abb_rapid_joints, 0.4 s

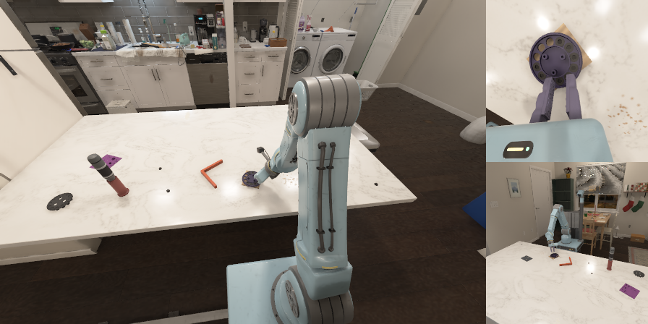R joints -3 27 -10 130 84 31 39, 518 30 817, 41 34 -85, 66 -75 1, 20. Torso joints 407. Base. Camera 21 175 1397, 71 -8 -70, -12 -99 0
MoveAbsJ [-2.9,27.4,-10.1,129.8,84.4,31.5,38.7], vmax, fine, tool0;
g_MoveTo 19.7;
Set_torso [406.6];
Set_base [0.0,0.0,0.0];

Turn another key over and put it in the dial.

MoveAbsJ [2.8,27.1,-12.2,132.5,87.9,35.7,30.4], vmax, fine, tool0;
